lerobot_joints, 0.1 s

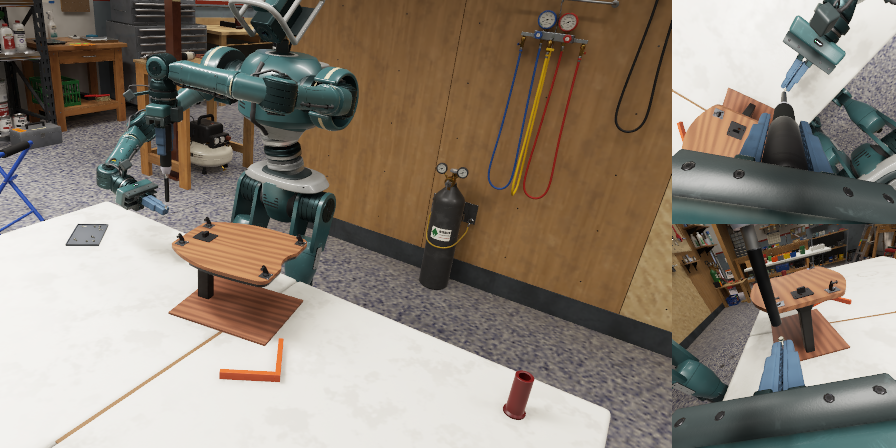R joints 40 39 -59 78 -44 60 -96, 460 -64 190, -8 97 -23, 100 8 0, 2. L joints 100 4 -88 78 -81 95 8, 458 -48 369, 0 0 -100, -92 -40 -1, 35. Torso joints 481. Base. Camera 1405 1003 808, -80 -44 -41, -52 85 10
{"right_j1.pos": 40.4, "right_j2.pos": 38.5, "right_j3.pos": -59.3, "right_j4.pos": 78.0, "right_j5.pos": -44.5, "right_j6.pos": 60.5, "right_j7.pos": -96.0, "right_grip.pos": 2, "left_j1.pos": 99.5, "left_j2.pos": 4.5, "left_j3.pos": -87.6, "left_j4.pos": 78.0, "left_j5.pos": -81.4, "left_j6.pos": 95.1, "left_j7.pos": 8.0, "left_grip.pos": 31, "t1.pos": 481.3, "forward.pos": 0.0, "left.pos": 0.0, "turn_left.pos": 0.0}

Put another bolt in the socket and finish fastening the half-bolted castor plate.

{"right_j1.pos": 40.3, "right_j2.pos": 38.4, "right_j3.pos": -59.3, "right_j4.pos": 78.1, "right_j5.pos": -44.4, "right_j6.pos": 60.2, "right_j7.pos": -95.8, "right_grip.pos": 0, "left_j1.pos": 99.5, "left_j2.pos": 4.3, "left_j3.pos": -87.6, "left_j4.pos": 77.9, "left_j5.pos": -81.6, "left_j6.pos": 94.9, "left_j7.pos": 8.0, "left_grip.pos": 19, "t1.pos": 481.4, "forward.pos": 0.1, "left.pos": 0.0, "turn_left.pos": 0.0}
